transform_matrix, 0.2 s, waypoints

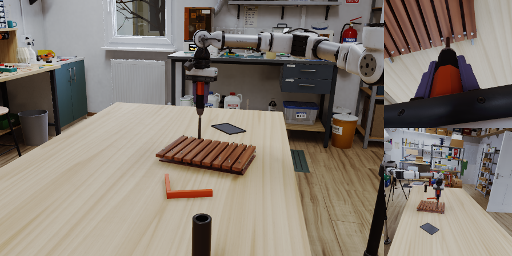R 772 -287 199, 1 1 -100, 97 -23 0, 31. Base. Camera 604 1042 494, 14 -95 -29, -99 -15 1
matrix: 0.234 0.972 0.007 0.772 0.972 -0.234 0.008 -0.287 0.009 0.005 -1.000 0.199; gripper: 0.031
base: 0.000 0.000 0.000

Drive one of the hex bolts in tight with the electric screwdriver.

matrix: 0.234 0.972 -0.002 0.772 0.972 -0.234 0.007 -0.288 0.006 -0.004 -1.000 0.195; gripper: 0.000
